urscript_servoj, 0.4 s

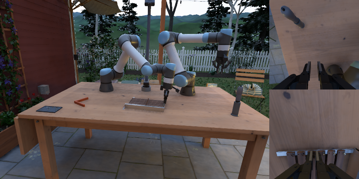R joints 51 37 86 120 95 149, 400 170 44, 3 -9 -100, 99 -14 5, 6. L joints -54 -28 119 91 90 -61, 338 573 290, -1 0 -100, -13 -99 0, 18. Camera 1563 51 470, -95 -11 -28, -12 99 1
servoj([0.8842, 0.6469, 1.5044, 2.1019, 1.6638, 2.5990]) # right
rq_move(237) # right
servoj([-0.9379, -0.4954, 2.0810, 1.5863, 1.5722, -1.0687]) # left
rq_move(202) # left

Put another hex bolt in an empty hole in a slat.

servoj([0.8849, 0.6531, 1.5037, 2.1082, 1.6638, 2.5997]) # right
rq_move(255) # right
